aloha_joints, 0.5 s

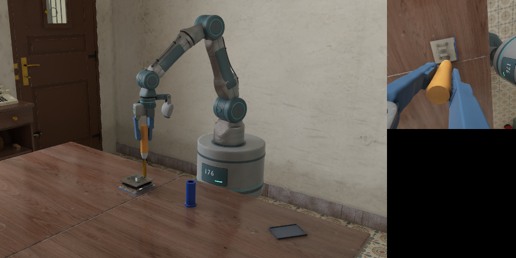R joints 20 14 116 0 50 -78, 454 -157 991, 1 -1 -100, -85 53 -1, 32. Torso joints 142. Base. Camera 1752 979 1505, -79 -55 -27, -57 82 1
[0.349, 0.248, 2.022, -0.006, 0.868, -1.361, 0.36, 0.142, 0.000, 0.000, 0.000]

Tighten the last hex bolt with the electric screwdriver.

[0.348, 0.249, 2.024, -0.009, 0.868, -1.359, 0.00, 0.142, 0.000, 0.000, 0.000]
